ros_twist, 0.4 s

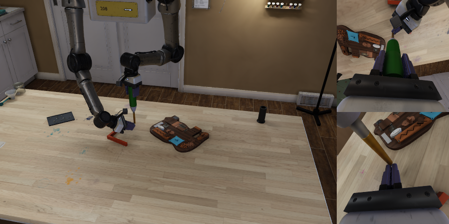R 211 70 812, -50 72 -49, 86 50 -15, 2. L 202 87 1019, 1 0 -100, -47 -88 -1, 37. Base. Camera 1524 551 1780, -83 -17 -53, -20 98 0

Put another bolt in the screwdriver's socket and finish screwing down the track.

right_twist: {linear: {x: 0.000, y: 0.000, z: 0.000}, angular: {x: 0.00, y: 0.00, z: 0.00}}
right_gripper: {position: 0.000}
left_twist: {linear: {x: 0.008, y: 0.005, z: 0.000}, angular: {x: -0.02, y: 0.00, z: -0.25}}
left_gripper: {position: 0.000}
cmd_vel: {linear: {x: 0.000, y: 0.000}, angular: {z: 0.000}}
